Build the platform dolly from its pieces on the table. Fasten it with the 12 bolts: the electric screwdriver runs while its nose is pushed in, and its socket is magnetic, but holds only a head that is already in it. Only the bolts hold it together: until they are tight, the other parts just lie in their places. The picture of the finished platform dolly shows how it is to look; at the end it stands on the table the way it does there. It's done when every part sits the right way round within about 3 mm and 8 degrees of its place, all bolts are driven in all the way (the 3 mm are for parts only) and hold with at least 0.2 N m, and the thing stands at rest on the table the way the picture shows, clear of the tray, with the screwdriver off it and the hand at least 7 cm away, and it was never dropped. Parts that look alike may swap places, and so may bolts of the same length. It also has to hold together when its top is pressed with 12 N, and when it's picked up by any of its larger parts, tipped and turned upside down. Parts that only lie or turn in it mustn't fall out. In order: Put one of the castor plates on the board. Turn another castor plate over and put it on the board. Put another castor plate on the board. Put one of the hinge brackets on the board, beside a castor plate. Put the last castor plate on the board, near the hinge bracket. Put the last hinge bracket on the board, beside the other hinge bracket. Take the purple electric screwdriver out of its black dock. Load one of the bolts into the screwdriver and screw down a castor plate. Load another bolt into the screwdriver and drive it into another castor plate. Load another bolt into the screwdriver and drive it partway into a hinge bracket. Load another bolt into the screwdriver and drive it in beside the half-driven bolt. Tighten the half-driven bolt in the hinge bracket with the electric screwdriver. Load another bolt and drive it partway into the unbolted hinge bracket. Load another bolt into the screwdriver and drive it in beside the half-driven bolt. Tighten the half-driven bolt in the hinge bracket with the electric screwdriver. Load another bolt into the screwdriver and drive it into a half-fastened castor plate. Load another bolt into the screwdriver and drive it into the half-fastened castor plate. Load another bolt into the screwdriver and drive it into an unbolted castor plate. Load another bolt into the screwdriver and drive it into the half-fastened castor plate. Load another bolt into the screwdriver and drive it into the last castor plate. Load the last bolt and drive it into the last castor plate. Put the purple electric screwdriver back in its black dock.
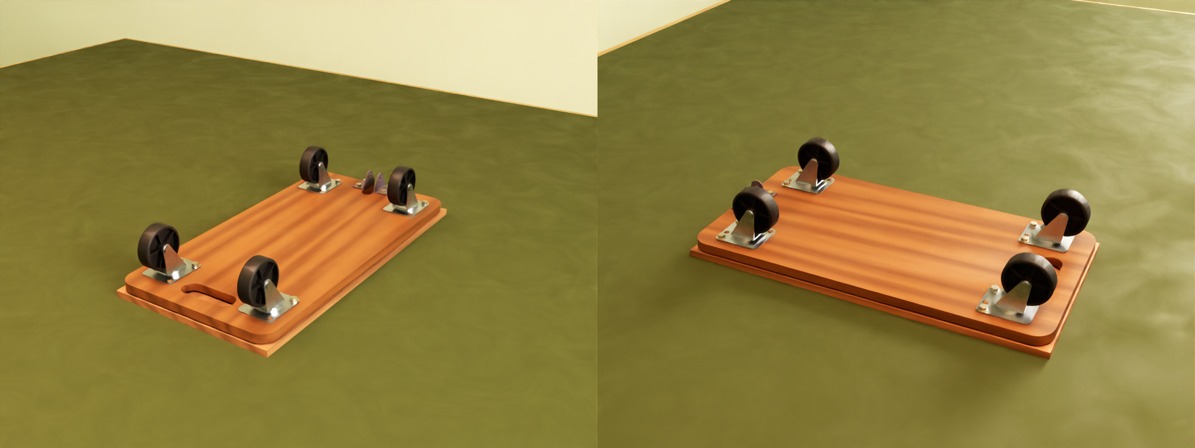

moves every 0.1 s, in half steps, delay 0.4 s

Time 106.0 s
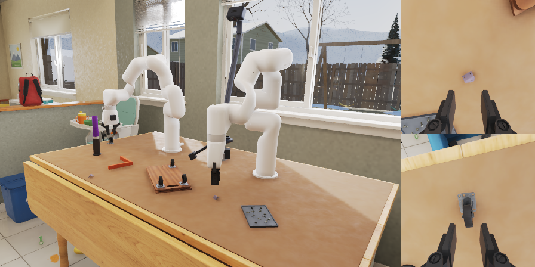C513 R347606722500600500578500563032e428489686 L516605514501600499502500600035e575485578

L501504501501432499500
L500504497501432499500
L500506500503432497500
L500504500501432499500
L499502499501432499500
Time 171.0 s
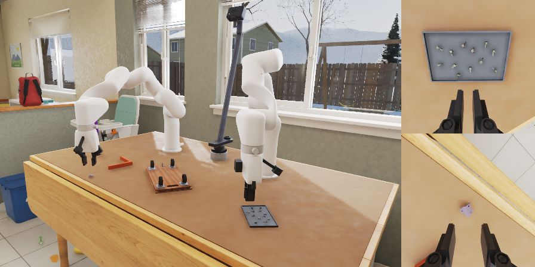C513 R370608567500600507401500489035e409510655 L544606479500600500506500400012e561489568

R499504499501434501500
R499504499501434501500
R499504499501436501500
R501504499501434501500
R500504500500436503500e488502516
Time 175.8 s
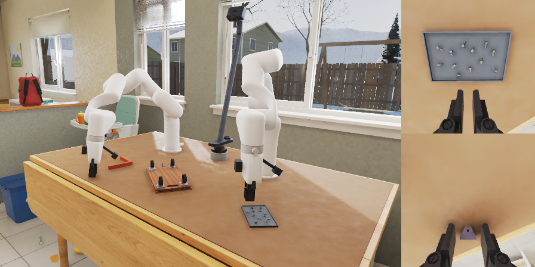C513 R373621567487599497525500403035e402513661 L544606479500600500506500400012e561489568

R500500500500500500484
hold
hold
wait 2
R500500500500500500494
hold
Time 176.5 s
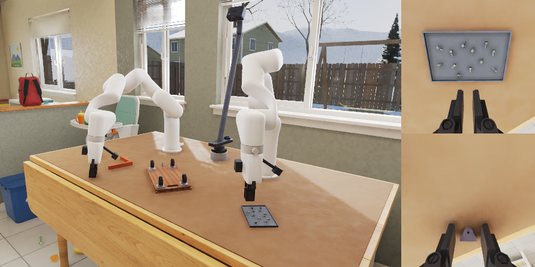C513 R373621567487599497525500403029e402513661 L544606479500600500506500400012e561489568

hold
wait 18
R500494500
R500480500
R500468500500502497500
R506468500502506489500
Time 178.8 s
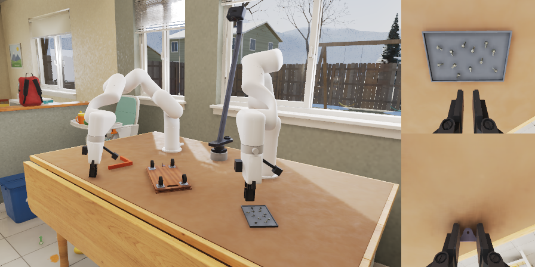C513 R373621567487599497525500403022e402513661 L544606479500600500506500400012e561489568

R510478501506508478500
R516484501507512471500e479524502
R520486499507514466500
R520486499505514464500
R520486496505514464500
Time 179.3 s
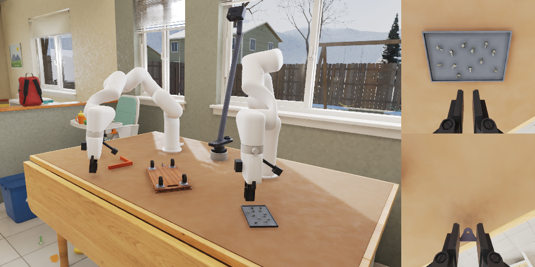C513 R375615567495600499521500402022e402512663 L544606479500600500506500400012e561489568

R518486498505514464500
R517486499505514464500
R515484498503514464500
R518486498501514463500
R518490498500516465500
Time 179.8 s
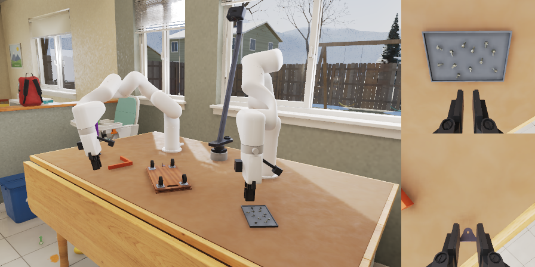C513 R380611567526596502508500400022e397520662 L544606479500600500506500400012e561489568

R518496498500516465500
R520504499498514463500
R518510501497514465500
R517514502497514465500
R516518501494514465500
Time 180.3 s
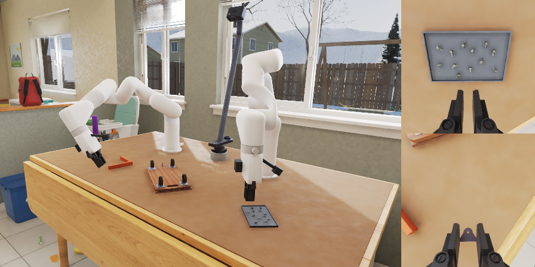C513 R385608566556583497494500400022e392529663 L544606479500600500506500400012e561489568

R517520502494514465500
R516520501493514466500
R515518498493512469500
R514518499493512475500
R503506503503500500500
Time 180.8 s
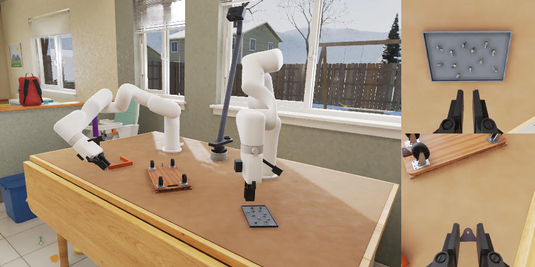C513 R390612567579560485481501402022e386541666 L544606479500600500506500400012e561489568

R501504501501500499500
hold
hold
hold
hold
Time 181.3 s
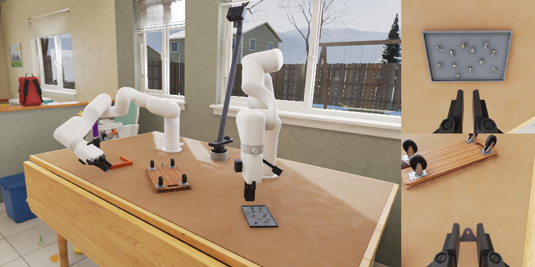C513 R390612566582553481478500402022e385544668 L544606479500600500506500400012e561489568

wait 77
Re504492496
Re513472482
R501500501e523454469
Re529452462
Re531460460
Re535466459
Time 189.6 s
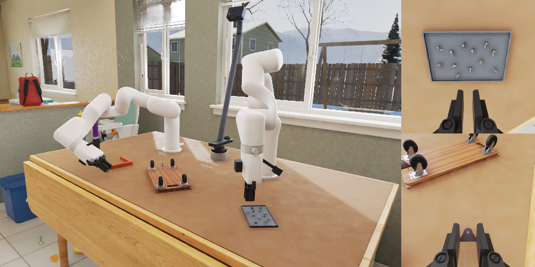C513 R391613567583553482478501402022e386541666 L544606479500600500506500400012e561489568

Re536470457
Re535476459
R499500499e527486470
hold
R500500500
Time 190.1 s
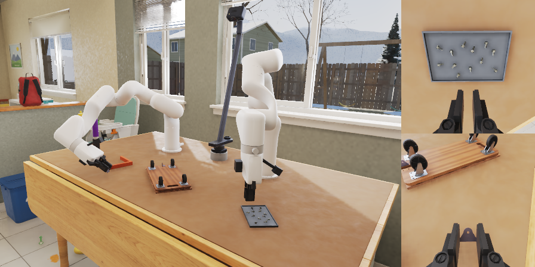C513 R391613567583553482478500402022e394531655 L544606479500600500506500400012e561489568

hold
hold
hold
hold
hold
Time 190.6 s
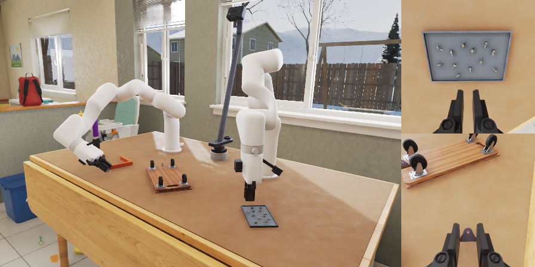C513 R390613566583553482478500402022e398529651 L544606479500600500506500400012e561489568

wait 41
R500504500498502496500
R500506500497504492500
R499510501496506486500
R497510497495508485500
R497518500497506489500
R499518501498504493500
R501516501
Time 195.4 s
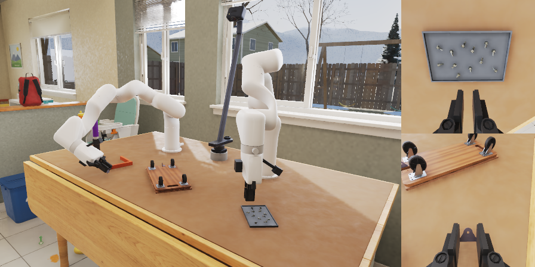C513 R391614566585548479476500403022e396532652 L544606479500600500506500400012e561489568

R499516504
R500510500
hold
R500500500
hold
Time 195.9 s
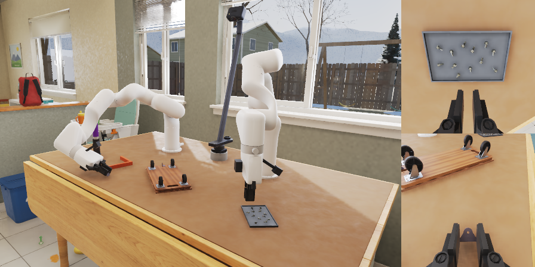C513 R390618567587542475473500404022e394536652 L544606479500600500506500400012e561489568

hold
R500504500
R500508500
R500510500
R500508500
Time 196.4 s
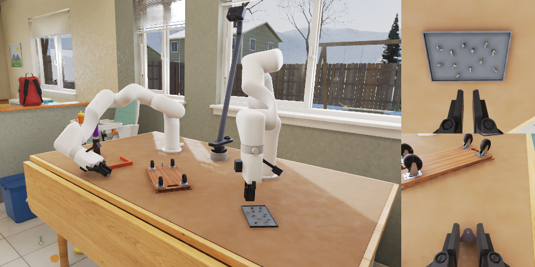C513 R390619567587543475473500404022e394537652 L544606479500600500506500400012e561489568

R500508500
R500508500
R500508500
R500508500
R499506501
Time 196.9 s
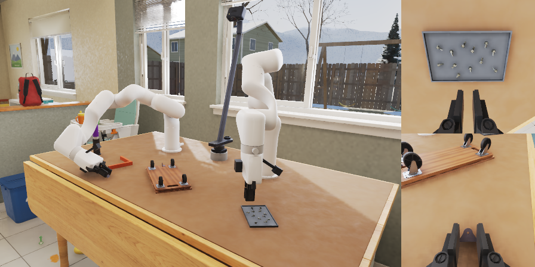C513 R390620567587542475473500404022e393538652 L544606479500600500506500400012e561489568

R499506501
R499508501
hold
R497510500
R496508502
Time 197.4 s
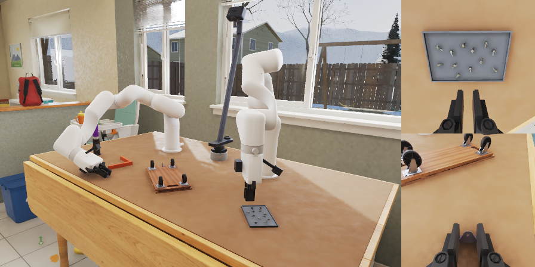C513 R390621567587542475473500404022e393539652 L544606479500600500506500400012e561489568

hold
R496506502
hold
hold
hold
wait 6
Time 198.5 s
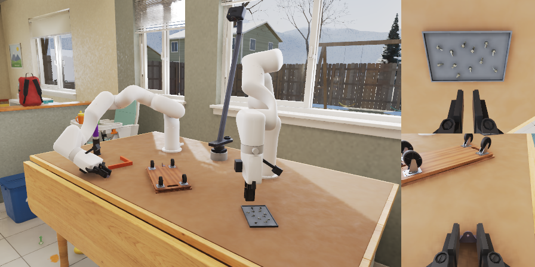C513 R390621567587542475473500404022e393539652 L544606479500600500506500400012e561489568

R496504502500500503517e484510523
R499502501
R499500501
hold
R500498500
R500498500
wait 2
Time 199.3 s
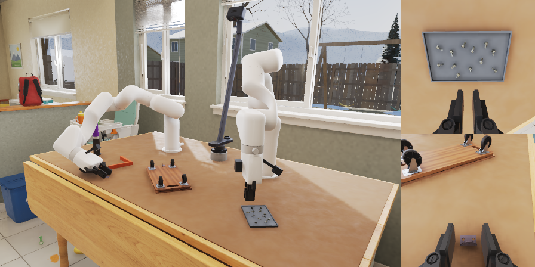C513 R389621567587543476473500404039e391540655 L544606479500600500506500400012e561489568

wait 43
R500494500502500504500
R500488500503500511500
R500476500505500521500
R500472503507500528500
R497464500509500532500
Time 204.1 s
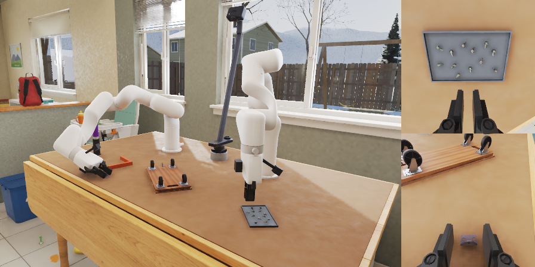C513 R389620567587543476473500404039e391539655 L544606479500600500506500400012e561489568

R499466501510500533494
R503474500510500533500
R501484499509500535500
R504496501510500533504
R504500501512500535500
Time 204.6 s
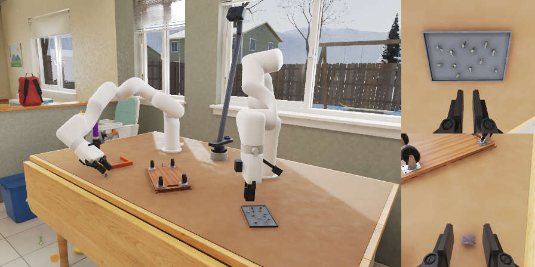C513 R389613567575563479473500404039e399521656 L544606479500600500506500400012e561489568

R504504498510500536500
R506506497509500535500
R504508498509500535500
R503508500510500536500
R504508498510500536500
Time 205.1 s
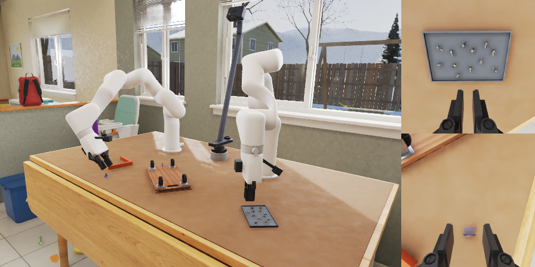C513 R390611567551585486473500404037e411508655 L544606479500600500506500400012e561489568

R504510498509500535500
R506512500509500532500
R504510498509500529500
R504508498505500524500
R504506498504500517500
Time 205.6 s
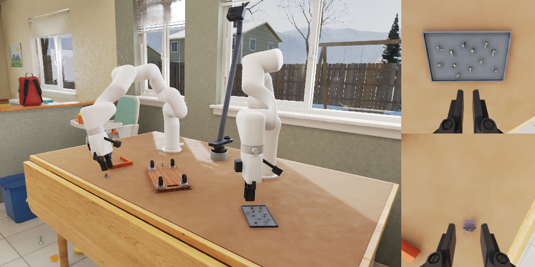C513 R391613567522597494473500404033e422502653 L544606479500600500506500400012e561489568

hold
hold
hold
hold
hold
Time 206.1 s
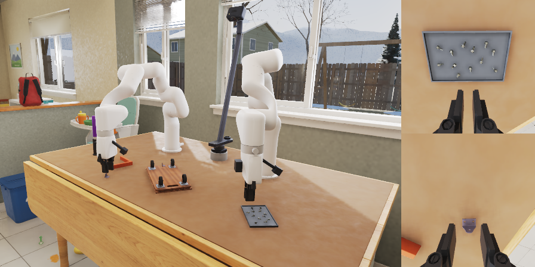C513 R392615567501600499473499404033e428501651 L544606479500600500506500400012e561489568

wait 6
R499504499500498500500
R497518497500496500500
R496528499501494501500
R497526500
R499516499500498500500
R499510501
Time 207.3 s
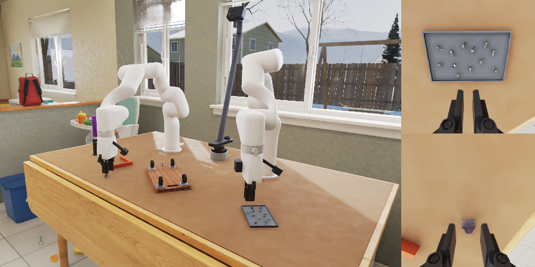C513 R392617566501600499474499403033e427501650 L544606479500600500506500400012e561489568

R499508501
R500506500
R500506503
R499506501
hold
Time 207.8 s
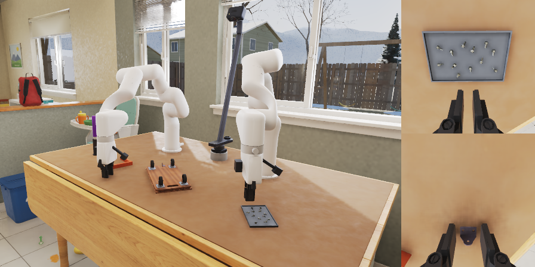C513 R391621566500600500476500403033e426503648 L544606479500600500506500400012e561489568

R500502500
hold
hold
hold
R500502500500500500484
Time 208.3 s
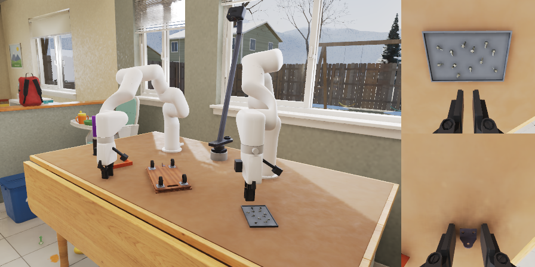C513 R391622566500600500476500403033e426504648 L544606479500600500506500400012e561489568

hold
hold
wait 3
R500504500500500500493
R500504500500500500504
hold
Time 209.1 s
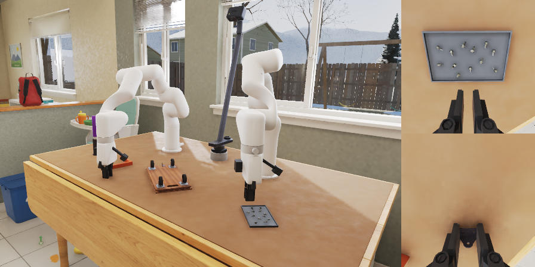C513 R391622566500600500476500403022e426504648 L544606479500600500506500400012e561489568

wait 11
R500498500
R501482499
R503462500499502499500
R507444501497510500500
R515442511500524500500
R531446517501540499500
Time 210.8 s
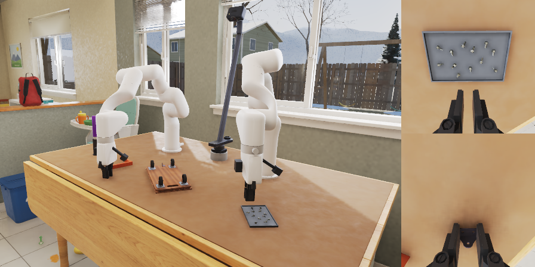C513 R391621567500600500476500403022e426503648 L544606479500600500506500400012e561489568

R539450522501554499500
R545460528503562500500
R545464528501562501500
R547472526500562500500
R548480527500564500500
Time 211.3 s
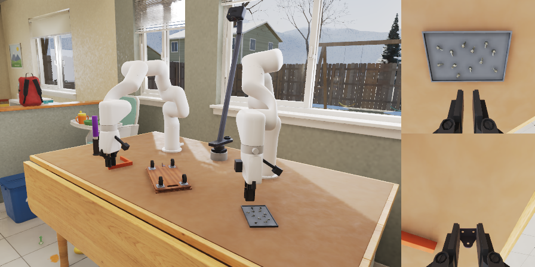C513 R397607570501600499449500414022e434495656 L544606479500600500506500400012e561489568

R547488529501564499500
R547494526501564499500
R549498526500564500500
R552500526500562500500
R551502530500562500500
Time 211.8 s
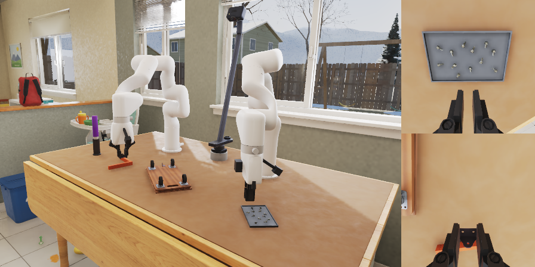C513 R410600577500600499409500458022e443489665 L544606479500600500506500400012e561489568

R548502533501564499500
R548500530501562499500
R548500530501562499500
R553504531500564500500
R550506529500564500500
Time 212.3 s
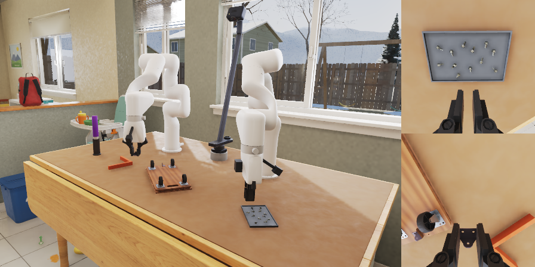C513 R424600585500600500402500517022e449486673 L544606479500600500506500400012e561489568

R550510529500564500500
R547510526501562499500
R544510526501562499500
R539514522500554500500
R532528518500542500500
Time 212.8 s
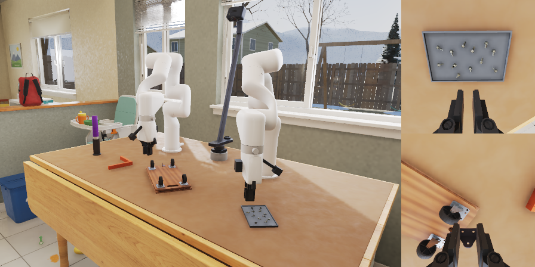C513 R437601593500600500429500570022e454484681 L544606479500600500506500400012e561489568

R522540515500528500500
R507538507
R501528501
R499516499500502500500
R500506500
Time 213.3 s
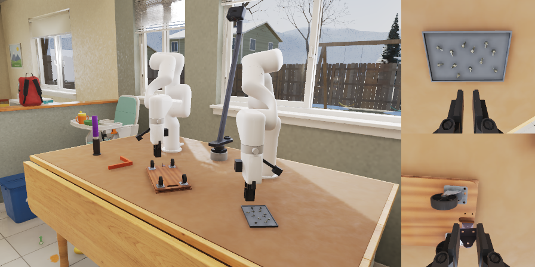C513 R446607599500600500466500594022e455484683 L544606479500600500506500400012e561489568

hold
hold
hold
hold
hold
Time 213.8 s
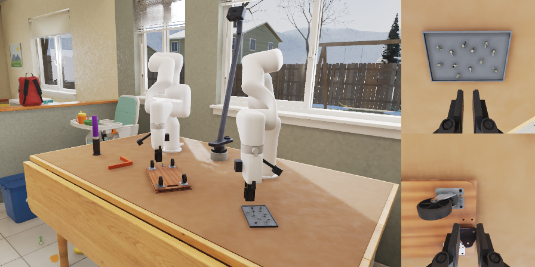C513 R447611599500600500468500595022e454485680 L544606479500600500506500400012e561489568

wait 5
R500506500
R500510500
R500512500
R499510499
R499510501
R499510501
R500510500
R500508500
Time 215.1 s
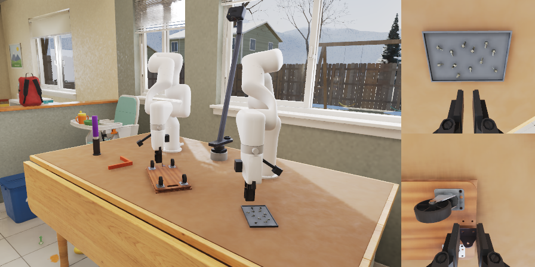C513 R447613599500600500468500595022e454485678 L544606479500600500506500400012e561489568

R500508500
R501510501
R501510501
R501506499
R501504499
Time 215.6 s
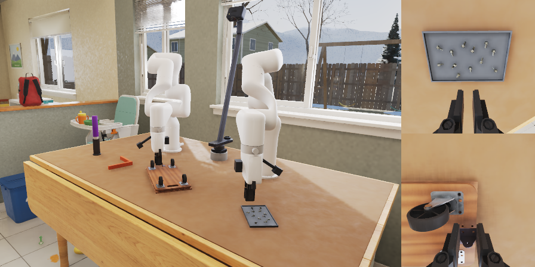C513 R446616599500600500468500595022e453485676 L544606479500600500506500400012e561489568

R500504497
R500504500
R499504501
R499504501
R500504500
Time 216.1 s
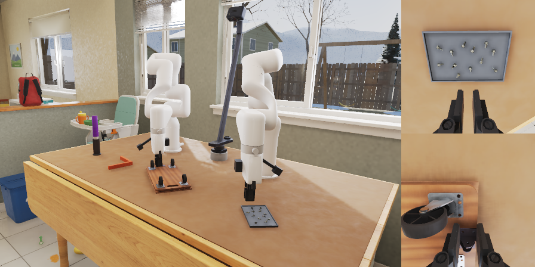C513 R447618599500600500468500595022e452486674 L544606479500600500506500400012e561489568

R500500500
hold
hold
hold
hold
